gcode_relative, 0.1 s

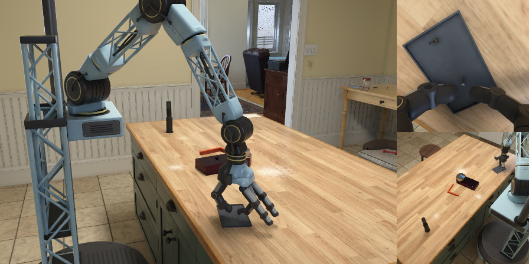R 466 -531 787, 0 0 -100, 68 -73 0, 17, tips 0 -21 157, 30 125 157, 0 19 160, -30 124 157. Camera -14 -1526 1362, 32 91 -26, 94 -33 0

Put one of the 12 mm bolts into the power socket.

G91 G1 X0.0 Y-0.1 Z-1.0 A0.0 B0.0 C0.2 S9.3
M100 (middle) 0.0 -1.4 0.0
